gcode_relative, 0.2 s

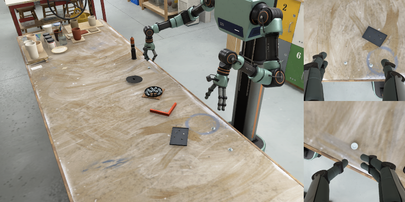R 383 -609 72, 0 1 -100, 54 -84 -1, 29, tips 0 -24 146, 12 23 147, -12 23 147. L 498 350 262, 36 11 -92, -14 -98 -17, 126, tips 0 75 145, 12 -74 147, -12 -74 147. Base. Camera 1276 1289 1108, -35 -75 -57, -89 46 -6

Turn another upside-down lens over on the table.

T1 G91 G1 X3.0 Y3.6 Z1.2 A-0.3 B0.2 C0.0 S29.5
T2 G91 G1 X3.6 Y4.4 Z-3.3 A-0.3 B0.2 C0.0 S126.1
M100 (base) 1.2 1.6 0.0
